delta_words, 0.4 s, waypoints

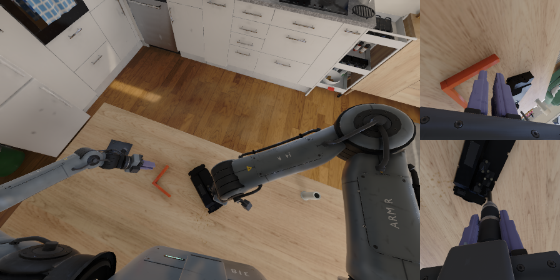R 53 645 22, 1 100 -1, 41 1 91, 30. L -324 774 159, 60 80 4, 70 -54 46, 12. Base. Head 10 68. Camera 860, 0 93 38, 100 0 0

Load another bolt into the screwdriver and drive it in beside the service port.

R up 1 close 29 L left 80 down 6 away 32 tipnear 14 ccw 26 tipleft 4 B500500500 E501500
